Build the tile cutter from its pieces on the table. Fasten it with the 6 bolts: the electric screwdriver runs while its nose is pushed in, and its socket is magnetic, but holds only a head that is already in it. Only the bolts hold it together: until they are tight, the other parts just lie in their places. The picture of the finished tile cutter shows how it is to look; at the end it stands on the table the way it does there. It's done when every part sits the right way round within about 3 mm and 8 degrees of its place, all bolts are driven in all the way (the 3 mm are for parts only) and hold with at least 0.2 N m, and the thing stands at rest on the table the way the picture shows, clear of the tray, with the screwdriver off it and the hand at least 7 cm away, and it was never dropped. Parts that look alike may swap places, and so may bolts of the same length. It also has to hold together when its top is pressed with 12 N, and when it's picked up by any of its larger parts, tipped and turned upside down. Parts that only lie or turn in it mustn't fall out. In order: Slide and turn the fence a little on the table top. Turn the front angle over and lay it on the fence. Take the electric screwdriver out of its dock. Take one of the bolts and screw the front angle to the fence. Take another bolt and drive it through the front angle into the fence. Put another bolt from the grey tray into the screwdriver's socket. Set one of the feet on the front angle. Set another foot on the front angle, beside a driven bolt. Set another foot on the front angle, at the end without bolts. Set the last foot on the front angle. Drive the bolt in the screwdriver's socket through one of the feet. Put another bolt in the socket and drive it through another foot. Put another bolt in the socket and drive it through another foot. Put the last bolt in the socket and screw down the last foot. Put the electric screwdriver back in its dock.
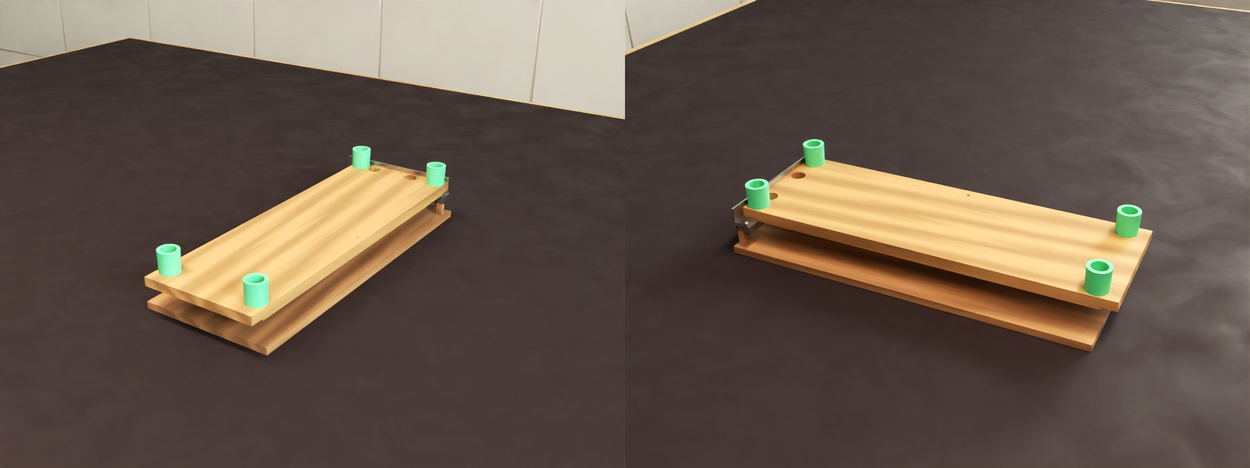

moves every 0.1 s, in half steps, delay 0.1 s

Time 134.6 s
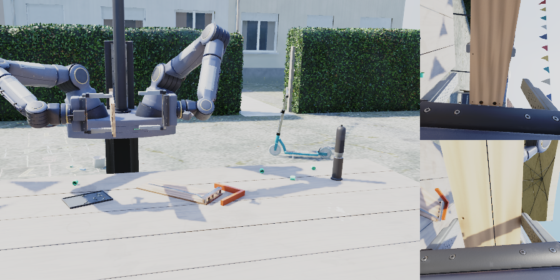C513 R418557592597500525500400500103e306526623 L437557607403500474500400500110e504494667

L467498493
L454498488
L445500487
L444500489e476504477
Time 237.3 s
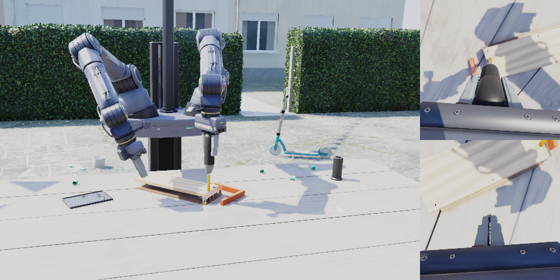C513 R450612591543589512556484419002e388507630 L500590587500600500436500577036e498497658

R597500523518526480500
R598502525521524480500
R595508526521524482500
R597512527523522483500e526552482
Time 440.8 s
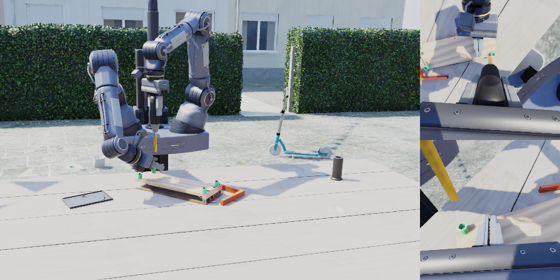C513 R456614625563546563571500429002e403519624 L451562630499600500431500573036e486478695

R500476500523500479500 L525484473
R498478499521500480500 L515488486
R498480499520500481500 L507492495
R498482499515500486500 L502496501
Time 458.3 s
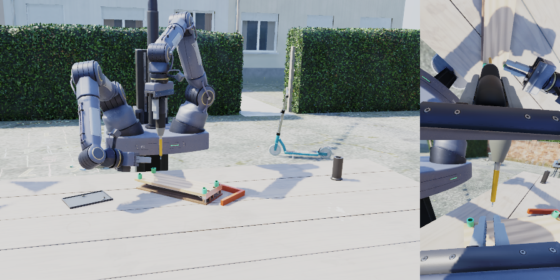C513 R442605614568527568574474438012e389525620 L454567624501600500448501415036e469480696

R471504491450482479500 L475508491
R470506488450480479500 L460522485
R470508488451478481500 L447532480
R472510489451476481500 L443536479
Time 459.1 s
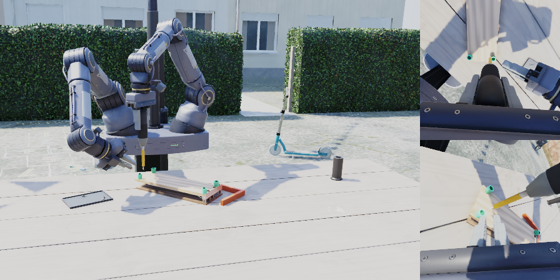C513 R430609609558558558569428504012e382515626 L437577617501600501448501415036e457489686

R471512491457466487500
R472512489457464487496
R474512485458464488500
R472512484460462489500
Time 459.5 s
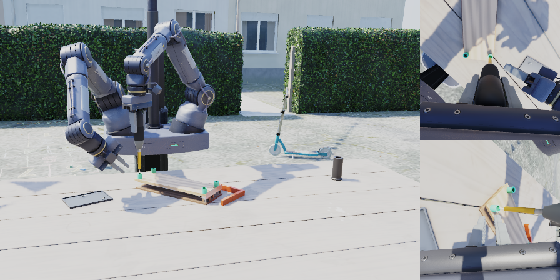C513 R423612606549571550555430545015e379512628 L435578616501600500448501415036e456489686

R473510487459460491505
R473510487461458492500e496484511
R471508486463456493500
R470510488464454496500
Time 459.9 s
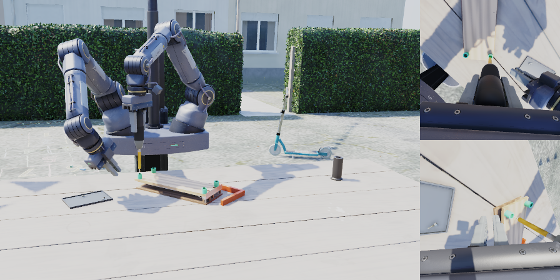C513 R417615603540582541532446578010e377509631 L435578616501600500448501415036e456489686

R468510487465454497500
R468510487467454498500
R468510487469454498500
R470510488468452500500
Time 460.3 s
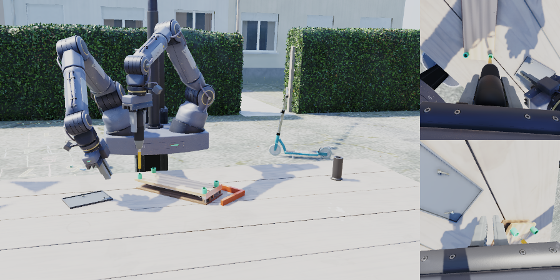C513 R409617599529591530499469595010e374507633 L435578616501600500448501415036e456489686

R472512489471450502500
R472512489473448503500
R470512488474450506500
R468512487475450507500
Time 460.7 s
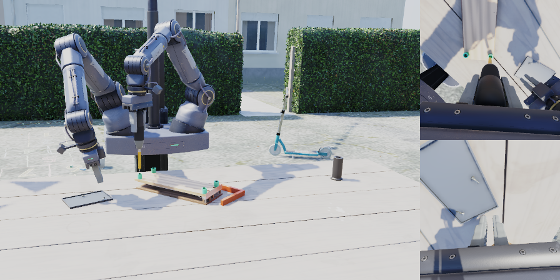C513 R403620597518597519463489592010e373505635 L435578616501600500448501415036e456489686

R469516485477448508500
R471516486479450509500
R473516487481452510500
R476514489482458511500
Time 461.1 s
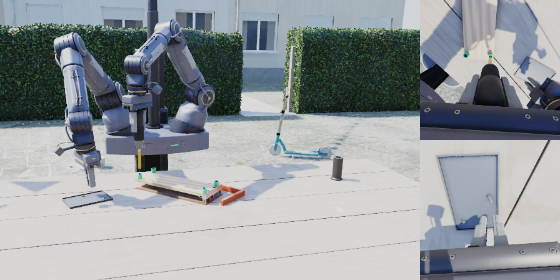C513 R396624593506600507431499572010e372505635 L435578616501600500448501415036e456489686

R483512493489472508500
R490506497495484504500
R496502500
R499498502499498502500
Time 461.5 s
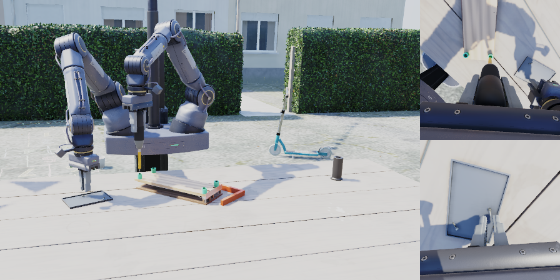C513 R392627591500600501418500557010e373505634 L435578616501600500448501415036e456489686

hold
hold
hold
hold
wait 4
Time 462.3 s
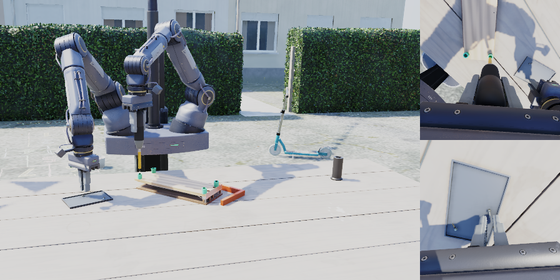C513 R392627591500600500418500557010e373505634 L435578616501600500448501415036e456489686

hold
hold
hold
hold
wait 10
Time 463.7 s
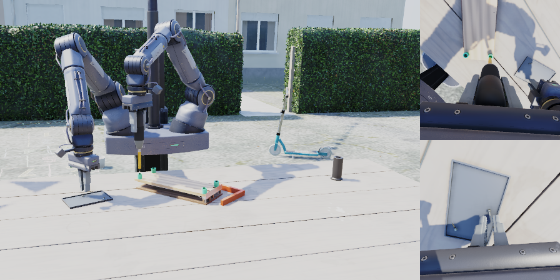C513 R392627591500600501418500557010e373505634 L435578616501600500448501415036e456489686

hold
hold
L502500501
L502504501
L500508500
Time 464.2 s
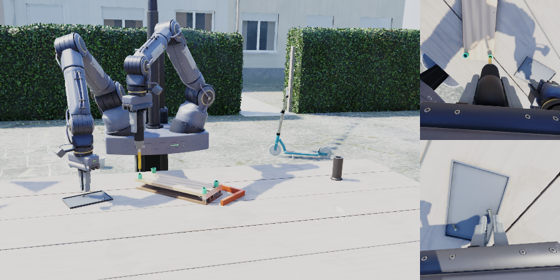C513 R392627591500600501418500557010e373505634 L435578616501600500448501415036e456490686

L499510502
L501510503
L503508504
L503504504
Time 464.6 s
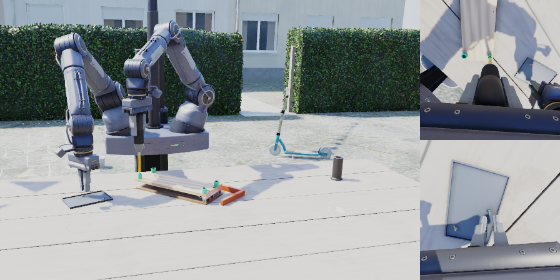C513 R392627591500600501418500557010e373505634 L435581616501600500448501415036e456490685

L501502503
L501502503
L502504501
L503502502
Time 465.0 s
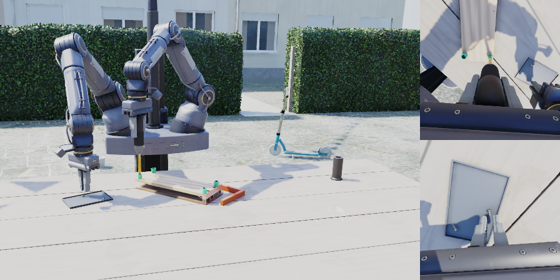C513 R392627591500600500418500557010e373505634 L435582616501600500448501415036e455491684

R502500501
hold
L501502503498500499500
hold
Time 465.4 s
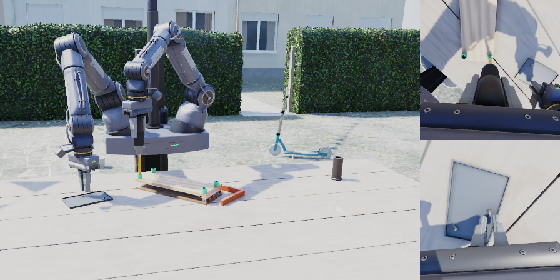C513 R392627591500600501418500557010e373505634 L435582616501600500448501415036e455491684

hold
L503500502
hold
hold
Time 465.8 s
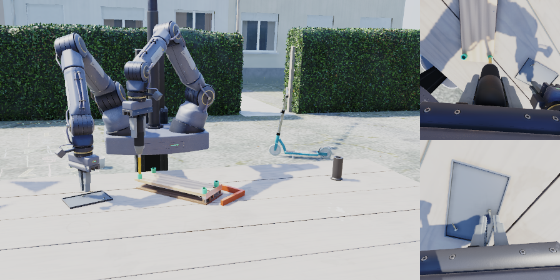C513 R392627591500600501418500557010e373505634 L435583616501600500448500415036e455491684

L501496503
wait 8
L501494503
L501490503
L501488503
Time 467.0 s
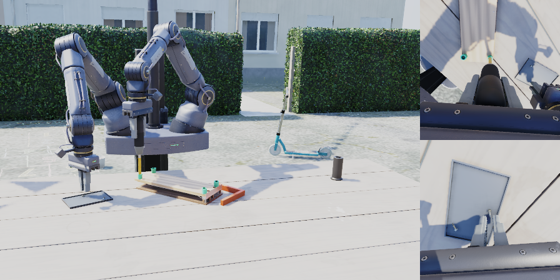C513 R392627591500600501418500557010e373505634 L435583616501600500448500415036e455491685

hold
hold
L502498501
hold
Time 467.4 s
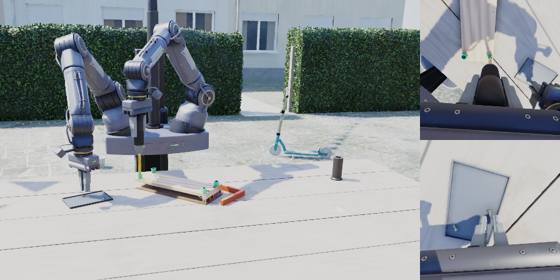C513 R392627591500600501418500557010e373505634 L435582616501600500448500415036e455491685

L503500504
L503500504
hold
hold
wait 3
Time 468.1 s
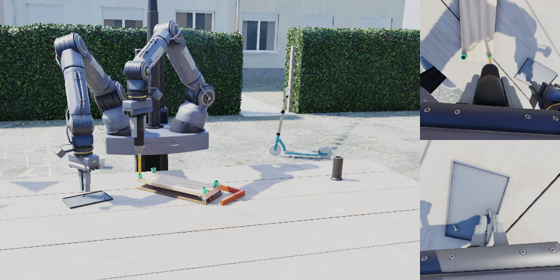C513 R392627591500600500418500557010e373505634 L435582616501600500448500415036e455491685

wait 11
L501498503
L501494503
hold
L501496503
L502498501
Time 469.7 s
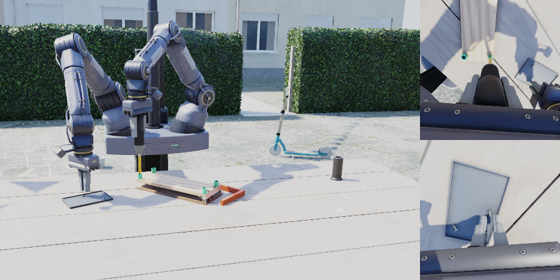C513 R392627591500600501418500557010e373505634 L435582616501600500448501415036e455491685

L502498501
L502500501
L501500503
hold
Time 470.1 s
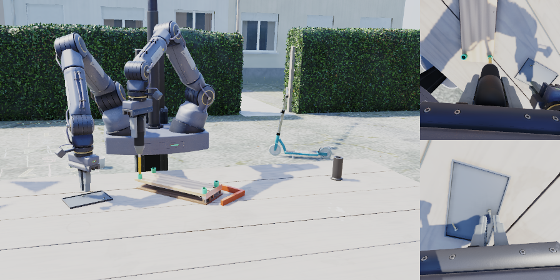C513 R392627591500600500418500557010e373505634 L435583616501600500448500415036e455491684

hold
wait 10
L502498501
hold
L501500503
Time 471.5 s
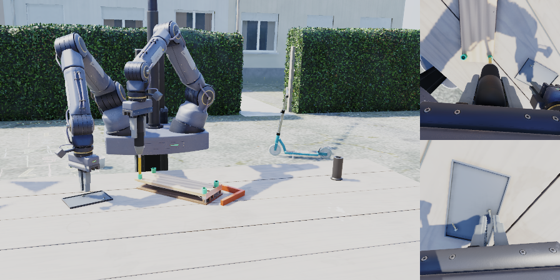C513 R392627591500600500418500557010e373505634 L435583616501600500448500415036e455491684

hold
hold
L501498503
L501500503
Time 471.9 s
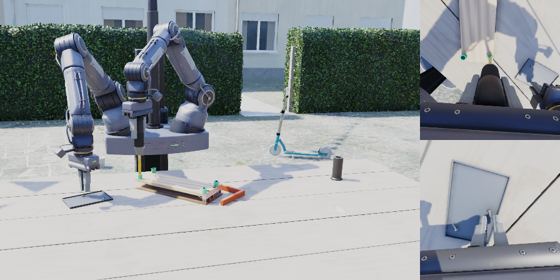C513 R392627591500600501418500557010e373505634 L435584616501600500448500415036e455491684

L503502504
hold
hold
L502498501
hold
